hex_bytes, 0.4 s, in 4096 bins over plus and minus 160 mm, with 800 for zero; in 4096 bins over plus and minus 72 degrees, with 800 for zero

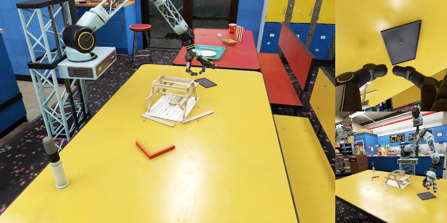R 210 659 1685, 31 87 -38, 94 -22 26, 9, tips 0 -20 158, 30 125 157, 0 13 160, -30 125 157. Base. Camera 729, 0 49 87, 100 1 0

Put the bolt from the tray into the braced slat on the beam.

8DA91E8A686E9506B3FFF8008B07B980077487280074179380077C868800800800
